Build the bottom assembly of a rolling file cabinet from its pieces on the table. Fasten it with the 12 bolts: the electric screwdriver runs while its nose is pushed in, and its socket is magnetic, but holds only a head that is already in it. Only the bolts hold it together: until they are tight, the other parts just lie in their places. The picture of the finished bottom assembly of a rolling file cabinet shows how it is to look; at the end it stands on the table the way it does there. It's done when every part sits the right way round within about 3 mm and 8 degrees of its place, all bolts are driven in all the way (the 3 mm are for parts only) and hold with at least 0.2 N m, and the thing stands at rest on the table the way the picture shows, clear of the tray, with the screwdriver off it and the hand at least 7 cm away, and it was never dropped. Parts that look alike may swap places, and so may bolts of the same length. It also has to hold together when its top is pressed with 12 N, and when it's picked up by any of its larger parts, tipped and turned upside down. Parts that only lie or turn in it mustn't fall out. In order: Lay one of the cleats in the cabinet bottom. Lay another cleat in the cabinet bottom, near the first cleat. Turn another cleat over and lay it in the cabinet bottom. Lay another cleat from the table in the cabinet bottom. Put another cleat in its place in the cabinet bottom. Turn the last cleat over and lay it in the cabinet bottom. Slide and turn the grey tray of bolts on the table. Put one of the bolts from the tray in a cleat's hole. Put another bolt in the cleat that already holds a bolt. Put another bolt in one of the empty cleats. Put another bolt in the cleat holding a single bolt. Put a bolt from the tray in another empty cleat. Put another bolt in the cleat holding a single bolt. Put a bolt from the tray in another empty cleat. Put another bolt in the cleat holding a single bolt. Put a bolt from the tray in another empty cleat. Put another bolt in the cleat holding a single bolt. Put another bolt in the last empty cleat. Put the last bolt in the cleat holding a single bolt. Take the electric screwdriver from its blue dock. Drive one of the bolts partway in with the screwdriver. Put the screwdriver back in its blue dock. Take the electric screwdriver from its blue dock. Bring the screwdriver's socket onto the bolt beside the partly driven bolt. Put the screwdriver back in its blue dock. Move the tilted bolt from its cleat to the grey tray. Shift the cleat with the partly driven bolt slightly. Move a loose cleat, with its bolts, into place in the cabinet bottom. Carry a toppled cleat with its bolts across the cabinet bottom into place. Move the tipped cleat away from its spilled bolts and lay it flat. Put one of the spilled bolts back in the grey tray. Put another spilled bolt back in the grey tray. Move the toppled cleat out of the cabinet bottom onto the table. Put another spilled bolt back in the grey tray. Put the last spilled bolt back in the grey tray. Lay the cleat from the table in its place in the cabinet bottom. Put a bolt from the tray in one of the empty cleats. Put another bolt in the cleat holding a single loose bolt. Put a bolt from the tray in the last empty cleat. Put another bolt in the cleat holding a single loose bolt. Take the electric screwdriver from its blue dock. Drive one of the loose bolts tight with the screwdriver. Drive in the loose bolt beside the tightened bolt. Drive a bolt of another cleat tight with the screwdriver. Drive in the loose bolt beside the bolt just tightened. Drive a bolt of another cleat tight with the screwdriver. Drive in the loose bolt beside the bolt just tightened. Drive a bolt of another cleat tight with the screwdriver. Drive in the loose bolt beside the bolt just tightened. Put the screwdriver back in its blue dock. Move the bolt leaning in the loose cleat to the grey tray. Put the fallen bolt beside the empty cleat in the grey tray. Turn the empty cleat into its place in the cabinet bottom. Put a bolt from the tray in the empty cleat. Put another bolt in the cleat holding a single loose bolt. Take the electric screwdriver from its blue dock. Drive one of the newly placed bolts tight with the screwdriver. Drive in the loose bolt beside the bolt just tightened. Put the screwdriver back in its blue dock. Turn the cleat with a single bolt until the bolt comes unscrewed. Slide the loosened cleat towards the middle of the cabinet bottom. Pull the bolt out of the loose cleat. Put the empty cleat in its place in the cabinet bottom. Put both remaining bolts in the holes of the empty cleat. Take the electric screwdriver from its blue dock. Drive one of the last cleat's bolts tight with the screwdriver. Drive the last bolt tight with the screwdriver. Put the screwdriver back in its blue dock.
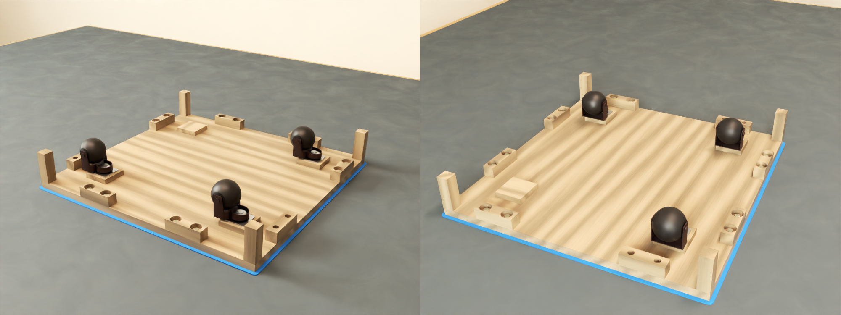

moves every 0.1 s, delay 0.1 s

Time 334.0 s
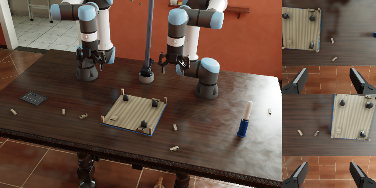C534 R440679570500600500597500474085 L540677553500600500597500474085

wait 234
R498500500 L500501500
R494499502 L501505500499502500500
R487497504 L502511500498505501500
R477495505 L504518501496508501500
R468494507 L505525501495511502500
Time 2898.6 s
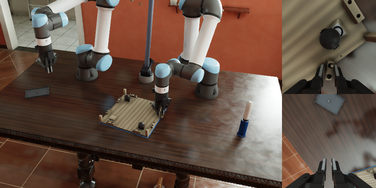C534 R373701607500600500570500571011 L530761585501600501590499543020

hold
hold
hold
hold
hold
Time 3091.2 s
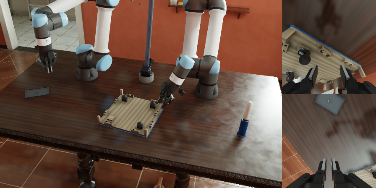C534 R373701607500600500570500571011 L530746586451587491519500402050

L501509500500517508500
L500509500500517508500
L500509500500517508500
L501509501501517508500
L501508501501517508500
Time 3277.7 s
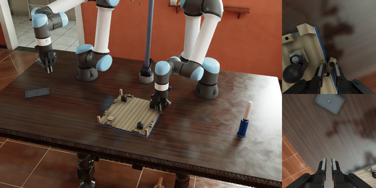C534 R373701607500600500570500571011 L530760591501600500578500438023

L500500500500497500500
L500500499500497500500
L500500499500497500500
hold
L500500500500497500500
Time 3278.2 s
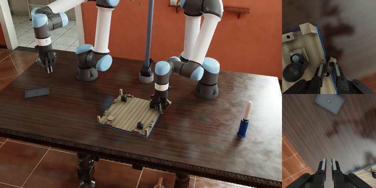C534 R373701607500600500570500571011 L530760591501600501580500441023

hold
L500500500499497500500
hold
L500500500500497500500
hold
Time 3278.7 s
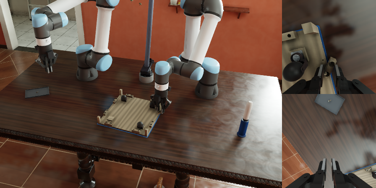C534 R373701607500600500570500571011 L530760592501600500582499443023

L500500500500497500500
hold
L500500500500498500500
L500500500500497500500
L500501500500497500500
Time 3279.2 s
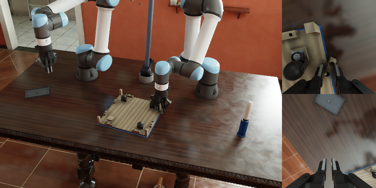C534 R373701607500600500570500571011 L530760592501600500584500446022

L500501500500497500500
L500501500500497500500
hold
L500500500500497500500
hold
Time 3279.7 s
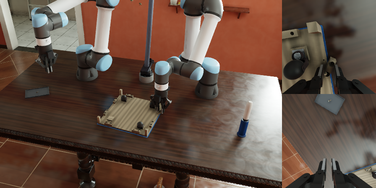C534 R373701607500600500570500571011 L530760592501600500586500449022

L500500500500497500500
hold
L501500500500498500500
L501500500500497500500
L501500500500497500500
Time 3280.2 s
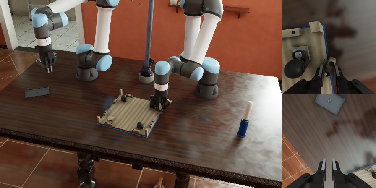C534 R373701607500600500570500571011 L530760592500600501588500452022

L501500500500497500500
hold
L501500500500498499500
L501500500500497499500
hold
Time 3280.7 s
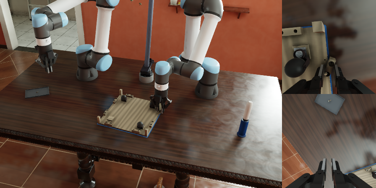C534 R373701607500600500570500571011 L530760592500600501589500455021

L501500500500498500500
L501500500500497500500
hold
L501501500500498500500
L501501500500498500508
